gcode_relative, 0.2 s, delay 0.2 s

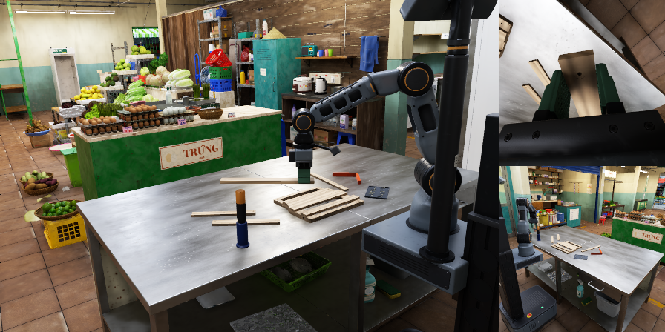R 334 304 1011, 1 -1 -100, -77 64 -1, 34. Base. Camera -609 1115 1415, 81 -52 -28, -55 -84 -4

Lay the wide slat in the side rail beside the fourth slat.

G91 G1 X0.3 Y-1.1 Z-0.1 A0.0 B0.0 C0.0 S0.0
M100 (base) 31.5 0.1 0.1
